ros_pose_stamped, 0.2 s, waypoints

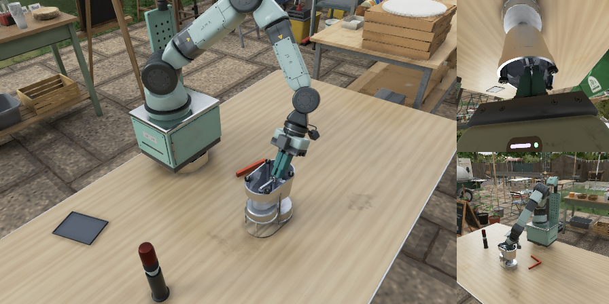R 455 -16 180, -3 -50 -86, 99 -11 3, 6. Camera 862 -647 848, -54 57 -62, 75 66 -5
pose: {position: {x: 0.4554, y: -0.0157, z: 0.1801}, orientation: {x: 0.722, y: 0.640, z: -0.186, w: 0.185}}
gripper: {position: 0.0061}

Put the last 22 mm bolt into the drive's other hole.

pose: {position: {x: 0.4558, y: -0.0155, z: 0.1788}, orientation: {x: 0.722, y: 0.640, z: -0.185, w: 0.185}}
gripper: {position: 0.0000}
